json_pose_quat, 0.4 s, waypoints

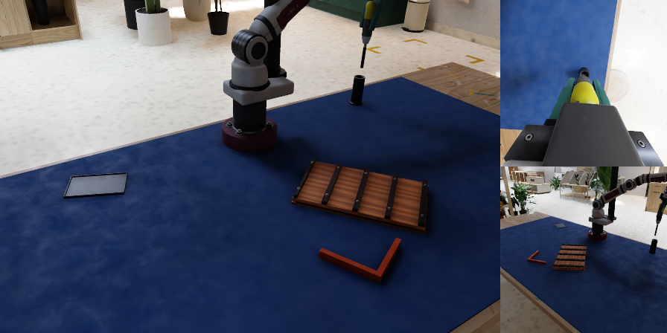R -29 472 284, 0 -22 -98, -100 0 0, 33. Camera 1036 -634 653, -72 44 -53, 52 85 1
{"arm": {"position": [-0.029, 0.472, 0.284], "rotation": [0.079, 0.704, -0.702, 0.075], "gripper": 0.033}}

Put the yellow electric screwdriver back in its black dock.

{"arm": {"position": [-0.036, 0.475, 0.214], "rotation": [0.079, 0.703, -0.703, 0.073], "gripper": 0.023}}
